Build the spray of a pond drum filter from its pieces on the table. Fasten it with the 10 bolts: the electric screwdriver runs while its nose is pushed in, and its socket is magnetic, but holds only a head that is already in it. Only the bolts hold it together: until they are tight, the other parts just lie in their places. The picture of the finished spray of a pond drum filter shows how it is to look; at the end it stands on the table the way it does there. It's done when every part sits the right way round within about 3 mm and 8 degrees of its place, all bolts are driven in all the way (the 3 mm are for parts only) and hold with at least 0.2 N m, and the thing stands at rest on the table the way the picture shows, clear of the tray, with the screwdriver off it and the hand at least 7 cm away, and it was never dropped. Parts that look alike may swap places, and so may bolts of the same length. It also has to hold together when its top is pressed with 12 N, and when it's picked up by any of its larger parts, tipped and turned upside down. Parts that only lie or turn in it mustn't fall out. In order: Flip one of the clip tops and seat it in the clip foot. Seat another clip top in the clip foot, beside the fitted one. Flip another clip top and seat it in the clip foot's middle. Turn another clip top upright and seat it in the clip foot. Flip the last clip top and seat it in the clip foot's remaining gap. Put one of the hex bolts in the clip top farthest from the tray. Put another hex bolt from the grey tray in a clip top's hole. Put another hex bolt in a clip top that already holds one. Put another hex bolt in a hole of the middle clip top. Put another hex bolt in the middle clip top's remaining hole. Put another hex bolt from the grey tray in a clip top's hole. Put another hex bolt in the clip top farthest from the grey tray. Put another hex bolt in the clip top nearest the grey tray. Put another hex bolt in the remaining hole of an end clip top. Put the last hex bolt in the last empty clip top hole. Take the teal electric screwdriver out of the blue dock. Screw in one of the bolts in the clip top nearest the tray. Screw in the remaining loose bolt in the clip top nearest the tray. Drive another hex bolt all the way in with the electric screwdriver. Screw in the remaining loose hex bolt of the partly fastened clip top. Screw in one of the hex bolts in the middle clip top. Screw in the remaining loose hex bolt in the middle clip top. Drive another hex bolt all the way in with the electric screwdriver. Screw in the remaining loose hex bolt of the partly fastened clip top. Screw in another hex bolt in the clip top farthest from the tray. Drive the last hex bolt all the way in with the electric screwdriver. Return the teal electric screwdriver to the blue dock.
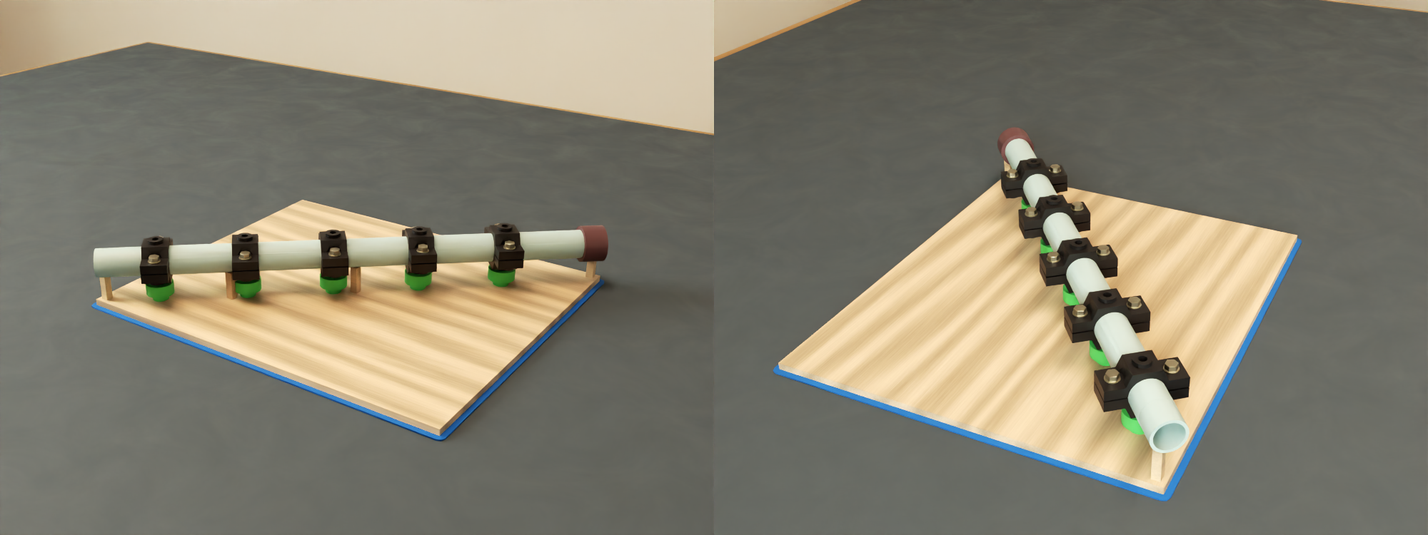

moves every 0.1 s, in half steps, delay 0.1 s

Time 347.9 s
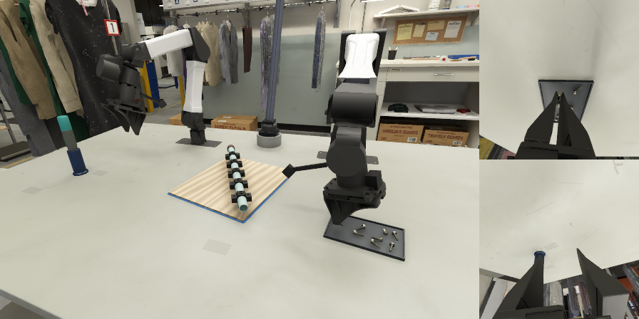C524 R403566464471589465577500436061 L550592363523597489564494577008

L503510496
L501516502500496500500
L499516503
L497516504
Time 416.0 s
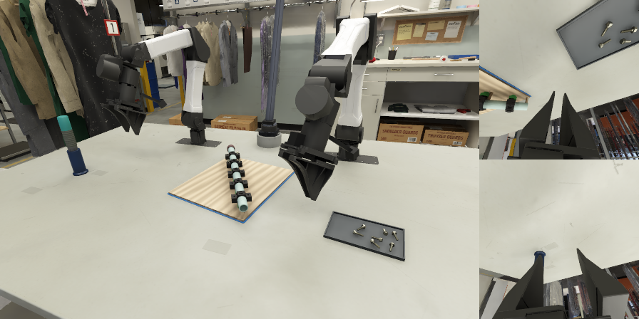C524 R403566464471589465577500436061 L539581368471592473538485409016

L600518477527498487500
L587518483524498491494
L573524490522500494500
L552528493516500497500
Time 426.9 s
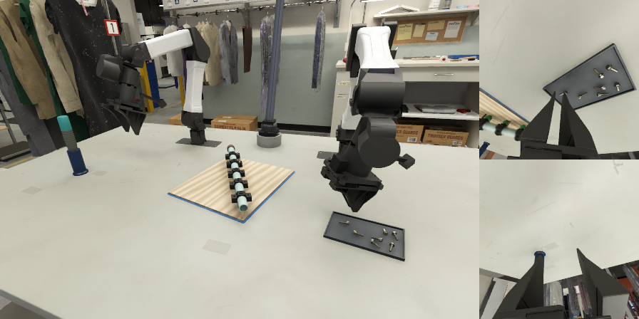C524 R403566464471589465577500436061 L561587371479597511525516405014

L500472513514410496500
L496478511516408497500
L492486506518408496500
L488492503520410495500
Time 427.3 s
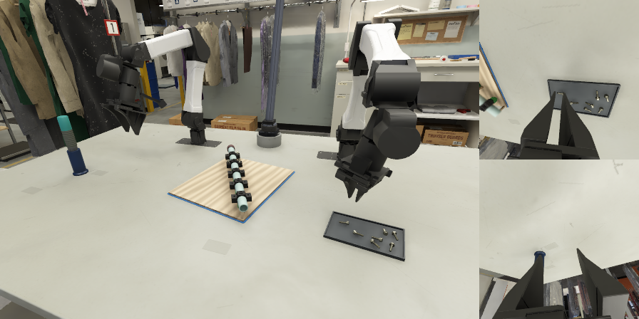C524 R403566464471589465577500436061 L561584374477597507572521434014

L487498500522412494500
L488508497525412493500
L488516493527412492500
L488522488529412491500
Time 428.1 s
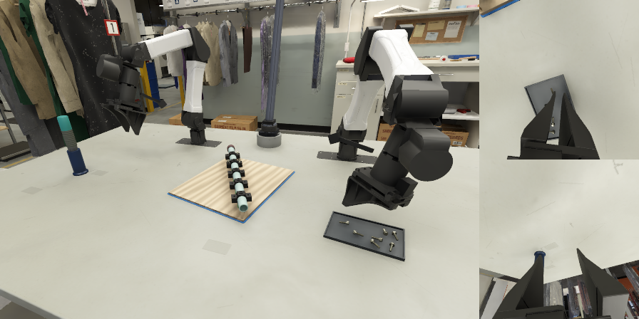C524 R403566464471589465577500436061 L557587372478597512580511558014

L501518479518444492500
L501516484514454493500
L502514486511466495500
L502510490507476497500
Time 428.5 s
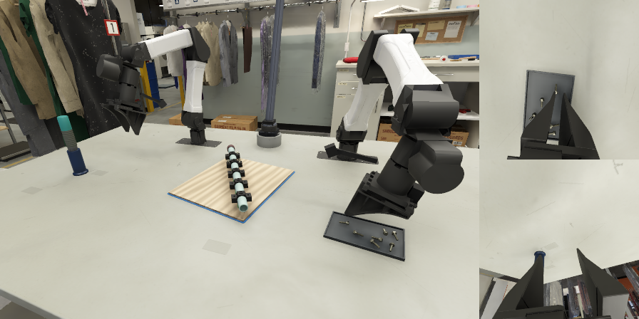C524 R403566464471589465577500436061 L557590368478596515551498586014

L503508492505484497500
L503508496505488497500
L503506496504492498500
L501504497502494499500
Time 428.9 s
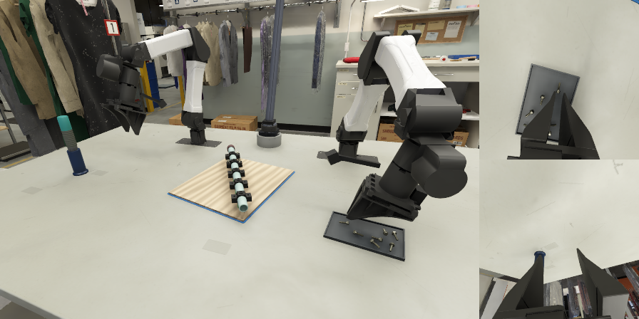C524 R403566464471589465577500436061 L557591367478596516540494592014

L501504497
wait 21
L502504499500500500500
L497510499500508500500
L496518500499514498500
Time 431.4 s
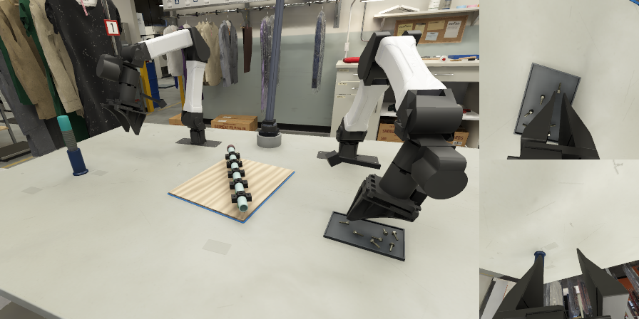C524 R403566464471589465577500436061 L557591366478596516538494592014

L497522499499512498500
L499520503500506500500
L498518501
L497516504
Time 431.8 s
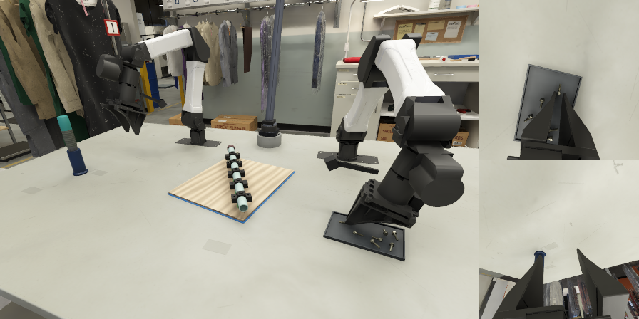C524 R403566464471589465577500436061 L557594366479596517544494590014

L501512502
hold
L497508504502500499486
hold
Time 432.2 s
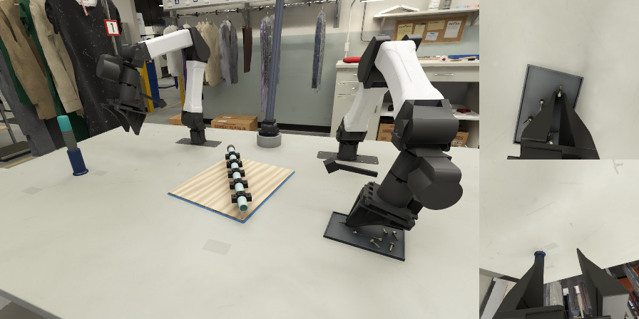C524 R403566464471589465577500436061 L557596366479596517544494590014

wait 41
L501506502
L500496500500500500500
L497486499
L497478499
L496474497496502500500
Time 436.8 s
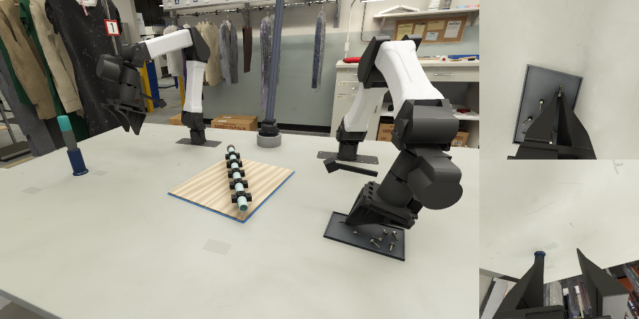C524 R403566464471589465577500436061 L557595367479596517544493590008

L490472498492508502500
L477472502486516507500
L461472507476528509500
L449472513468540511500
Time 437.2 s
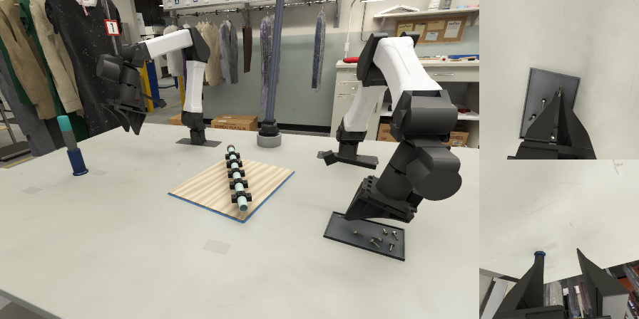C524 R403566464471589465577500436061 L555592367479597516547496588008

L436474519460552514500
L430476524457560516500
L430474529452562516500
L429472531450562515500
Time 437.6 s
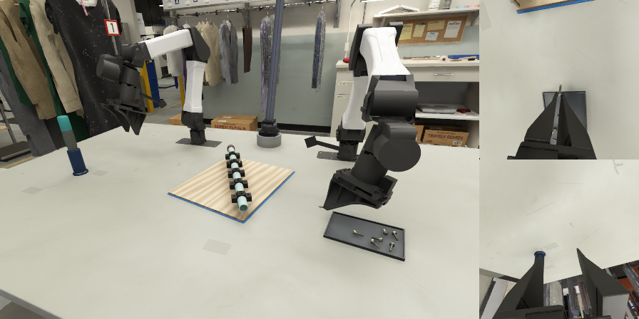C524 R403566464471589465577500436061 L543587370472596498573523564008

L431470537449562513500
L432470539450562512500
L434470544449562513500
L438476547449562513500
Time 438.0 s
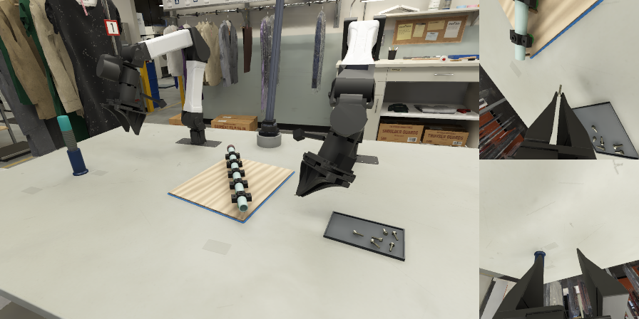C524 R403566464471589465577500436061 L531582375460590481587543523008

L439484553450562512500
L439490558450564510500
L440496566448564511500
L445500570448562511500
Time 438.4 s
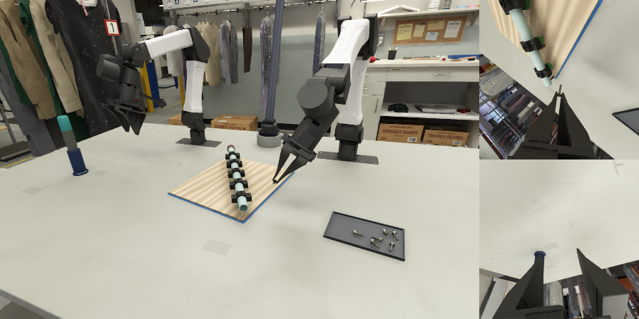C524 R403566464471589465577500436061 L516578386441576473579548463008

L449502575448560511500
L453500575447560514500
L461496571450554515500
L467494566453548513500
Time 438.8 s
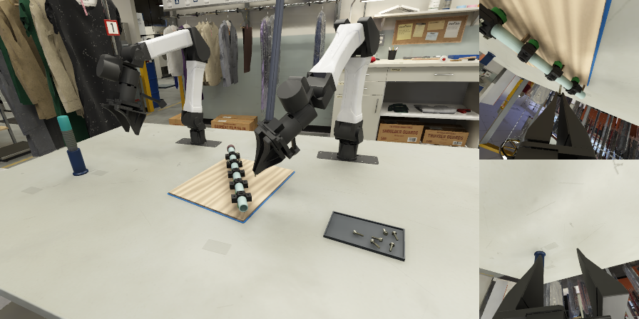C524 R403566464471589465577500436061 L506579400424561476551531420008

L473496559461540512500
L479500550468532511500
L487504537475522507500
L492506530483514506500
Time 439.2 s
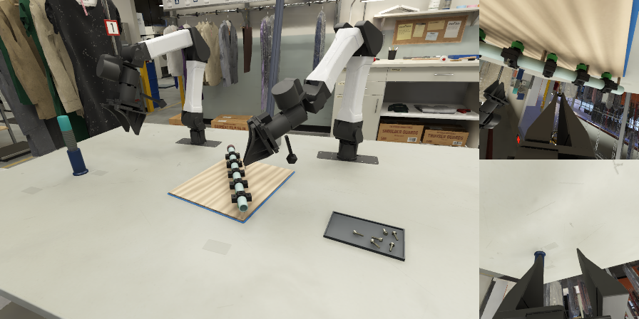C524 R403566464471589465577500436061 L500578411414549484524510403008

L494510520492506502500
L497512512
L496510506500500500500
L498510505
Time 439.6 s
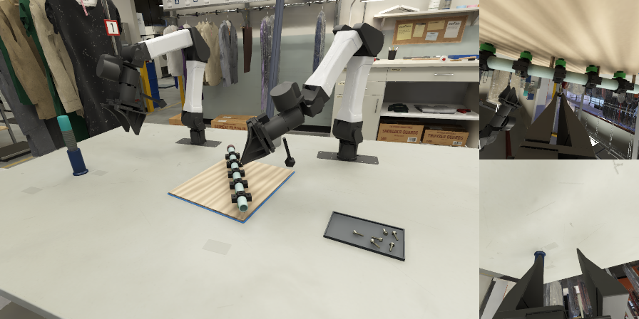C524 R403566464471589465577500436061 L499580416413546486518503402008

hold
hold
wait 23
L501506502
L501508502
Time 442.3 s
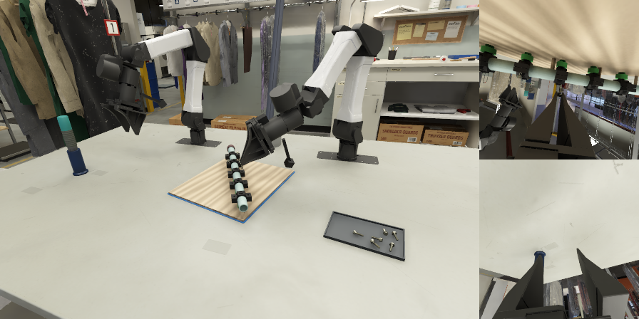C524 R403566464471589465577500436061 L498581416412546486517503402008

L502510504
L502510504
L501510502
L501510502
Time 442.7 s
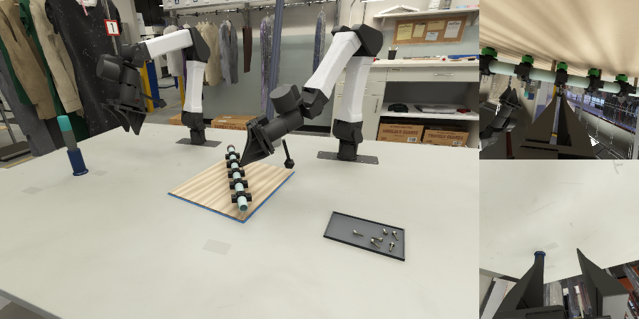C524 R403566464471589465577500436061 L498582417413546486517503402008

L499510503
L501510502
hold
L501508502
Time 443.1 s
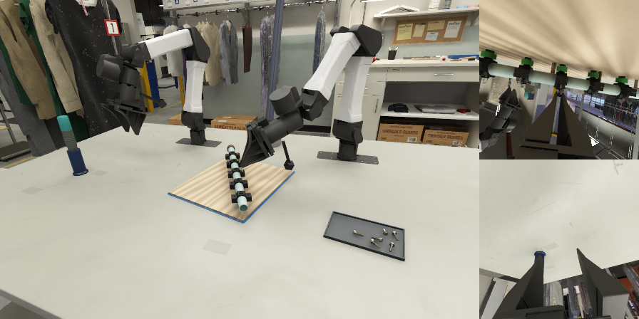C524 R403566464471589465577500436061 L498583417412546486517503402008

L501510502
hold
L502510504
hold
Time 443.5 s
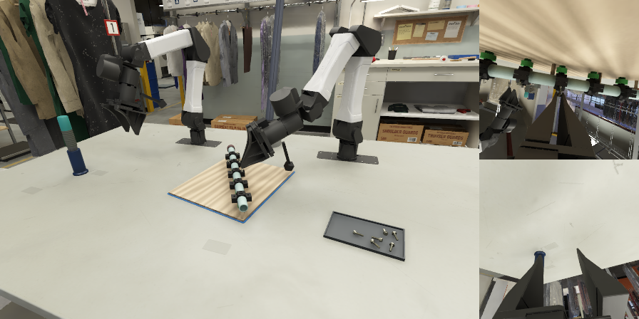C524 R403566464471589465577500436061 L498583417412546486517503402008

hold
L503506501
hold
hold
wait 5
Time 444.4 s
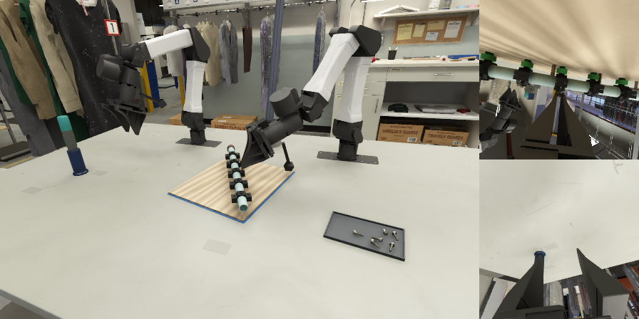C524 R403566464471589465577500436061 L498584417412546486517503402008

hold
hold
hold
hold
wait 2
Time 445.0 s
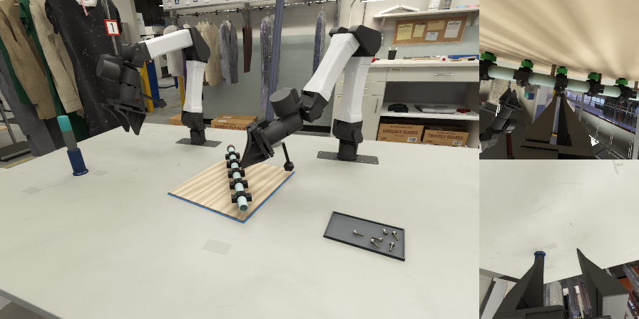C524 R403566464471589465577500436061 L498584417412546486517503402008

hold
hold
hold
hold
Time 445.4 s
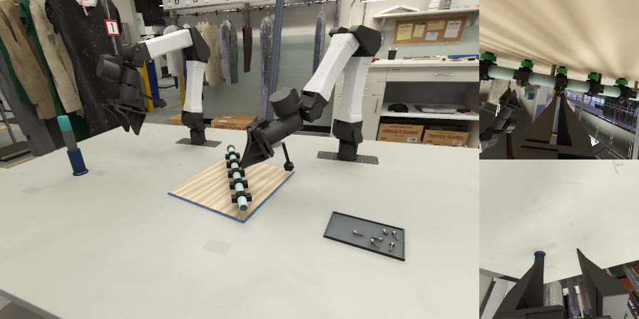C524 R403566464471589465577500436061 L498584417412546486517503402008

hold
hold
hold
hold
hold
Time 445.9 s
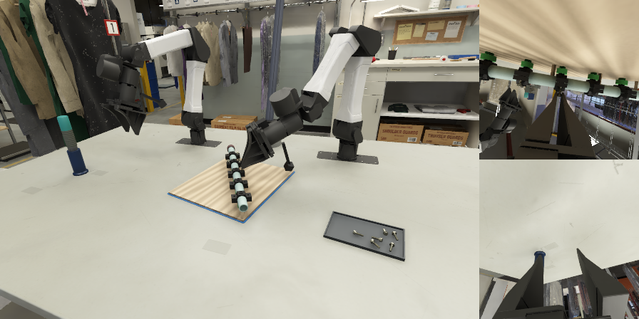C524 R403566464471589465577500436061 L498584417412546486517503402008

hold
L501506497
L501504493
L500504496
L500502496500500500514
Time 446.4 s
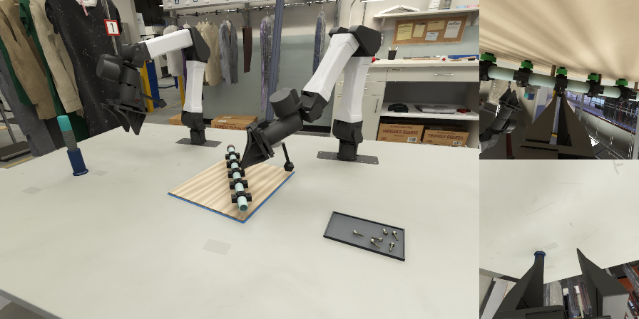C524 R403566464471589465577500436061 L498584416413546486518503402008

L500502496500500500504
hold
hold
hold
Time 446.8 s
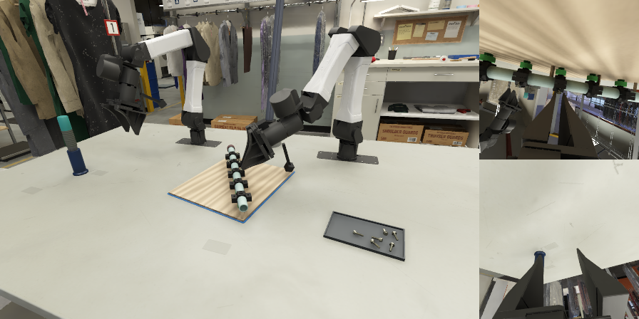C524 R403566464471589465577500436061 L498584416413546486518504402012

hold
hold
hold
hold
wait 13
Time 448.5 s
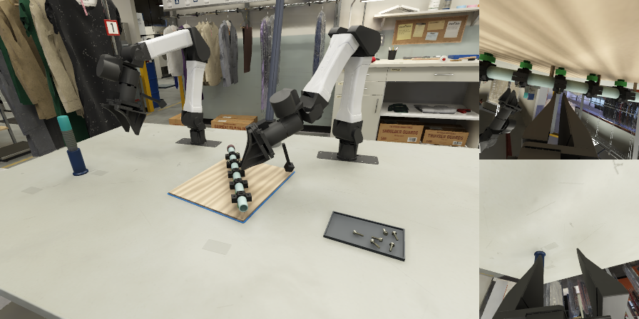C524 R403566464471589465577500436061 L498584416413546486518504402012

hold
hold
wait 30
L499494498
L499486498
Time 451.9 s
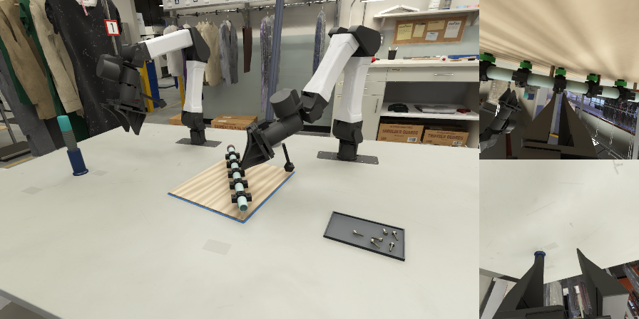C524 R403566464471589465577500436061 L498584416413546486518504402012

L499480498
L499474498
L499466494
L497460495
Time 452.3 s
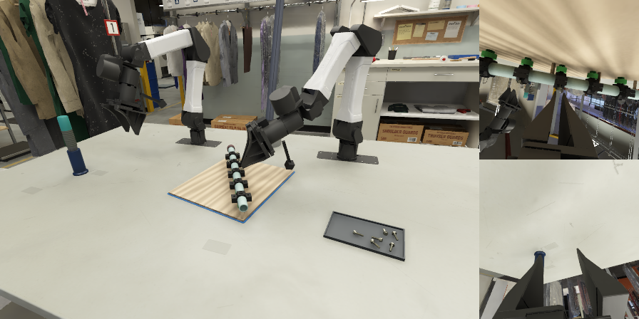C524 R403566464471589465577500436061 L499582416413547486518504402012

L501454479494498496500
L510452460489494485500
L521474433482494471500
L534506411477494460500
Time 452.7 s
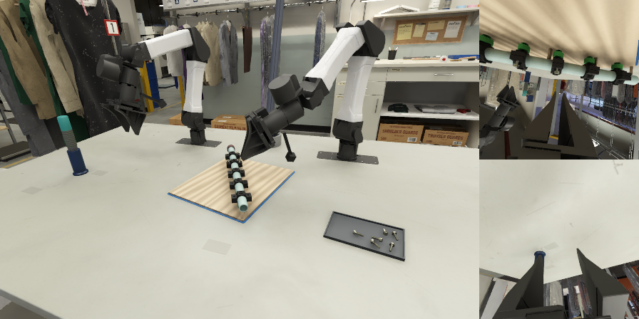C524 R403566464471589465577500436061 L499575412415550483519500402012

L546530401477496451500
L554540404480498448500
L561538409482502447500
L569536412485506445500
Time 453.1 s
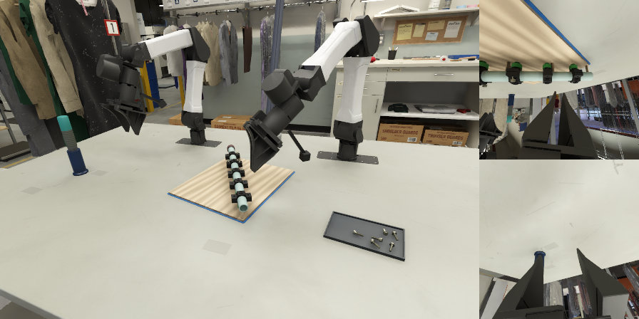C524 R403566464471589465577500436061 L508578394435570472519479404012

L576530418489508443500
L583526423493512442500
L589522430496516440500
L591518435501520440500
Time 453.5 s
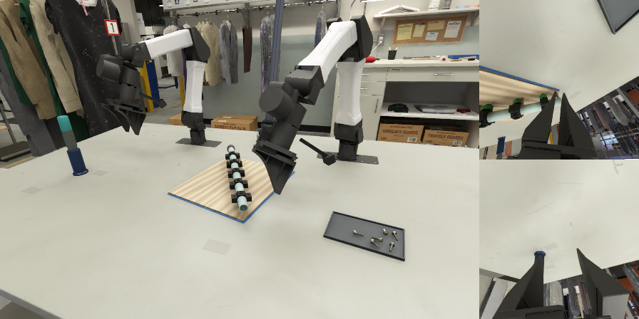C524 R403566464471589465577500436061 L522584378464588468502466406012

L592514441508522441500
L594510445513524443500
L588506452516524448500
L581506460518524454504
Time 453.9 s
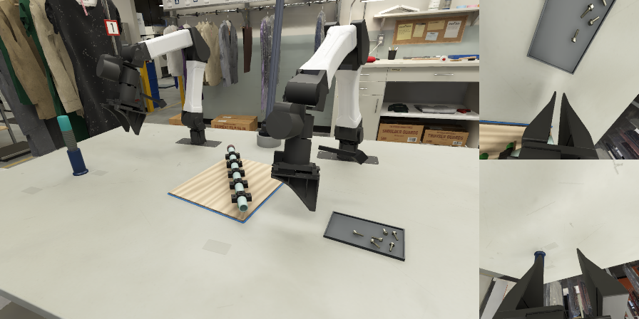C524 R403566464471589465577500436061 L541587366498597474475475406012

L567506469517522461500
L554506475516518468500
L542506482515514475500
L531510486511510481500
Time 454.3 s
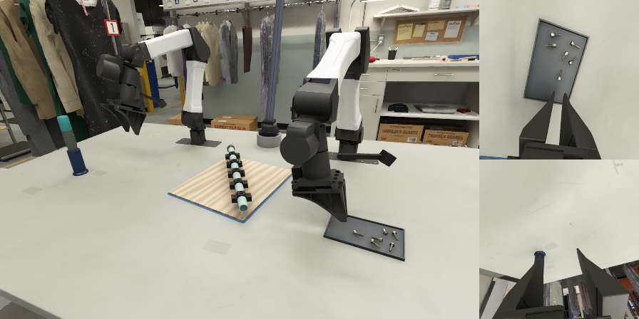C524 R403566464471589465577500436061 L554588360522596484457495410016

L520512491507508488500
L513516494504504494503
L505514497
L500512500502500499494
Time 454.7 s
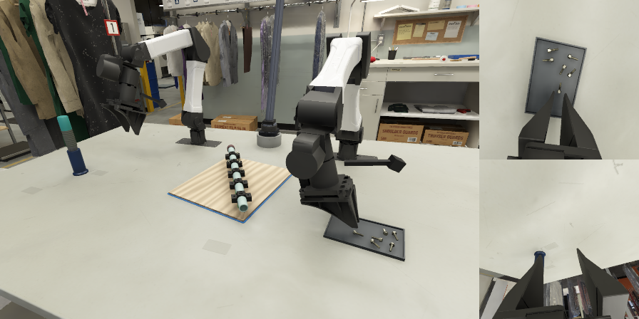C524 R403566464471589465577500436061 L559590358529595488452504412019

hold
hold
hold
hold
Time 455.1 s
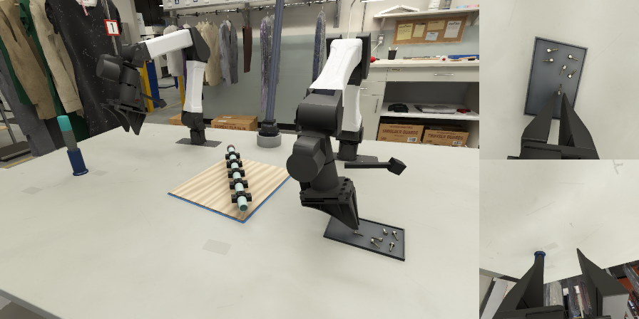C524 R403566464471589465577500436061 L559591358529595489452504412013

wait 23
L500508500
L496514502
L496520502
L497522504
L499520503
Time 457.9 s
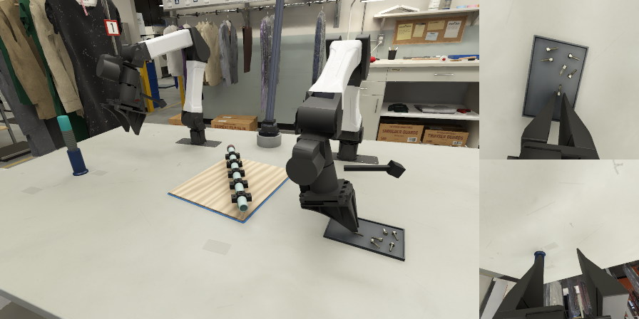C524 R403566464471589465577500436061 L558593358529595489452504412013

L499518503
L499514503
hold
L497508504
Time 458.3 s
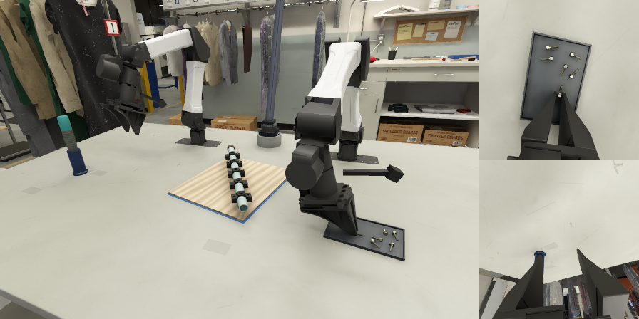C524 R403566464471589465577500436061 L558595358529595489453504412013

L497508504500500500487
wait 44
L499506503
L501496502
L498484501500500500500
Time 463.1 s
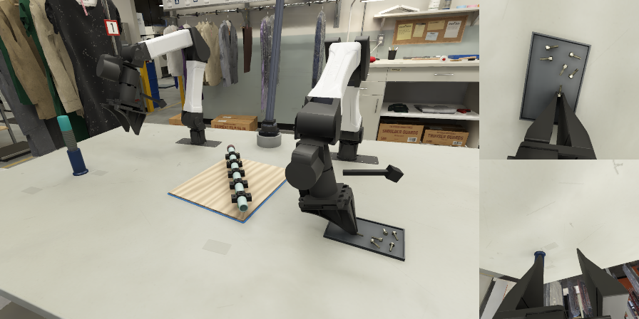C524 R403566464471589465577500436061 L558594358529595488453504412008

L497478499
L494474496497500504500
L483474501493498510500
L473474504490494516500
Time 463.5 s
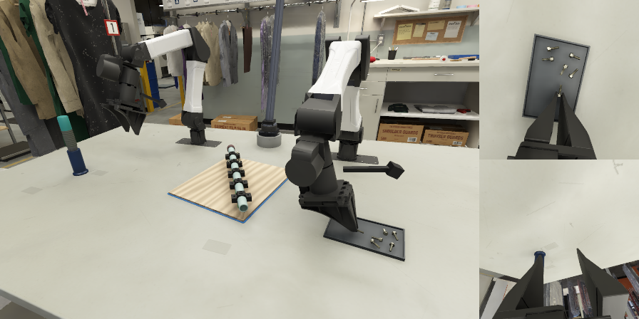C524 R403566464471589465577500436061 L558592359529595489453504412008

L455476512485488525500
L438480518483484534500
L422480528482480546500
L411478531483480554500
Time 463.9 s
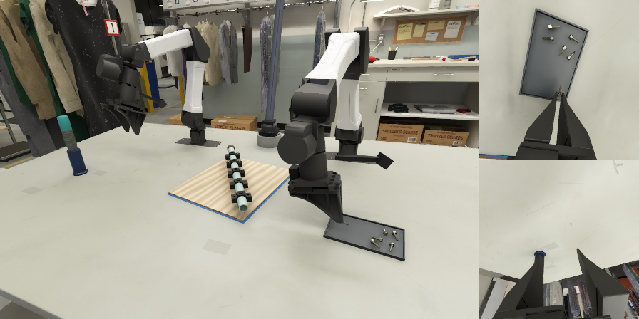C524 R403566464471589465577500436061 L548588361512597481461487409008

L404470536485480558500
L402464541489482561500
L404460550493486561500
L405460556499488560500
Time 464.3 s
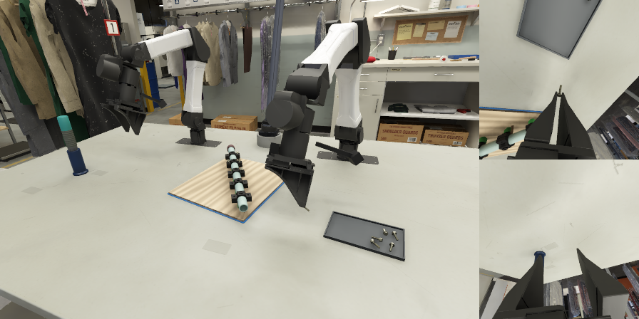C524 R403566464471589465577500436061 L529583368476593471483467407008

L404466563506490559500
L407474570511494557500
L414484580518498553500
L420488588524502551500
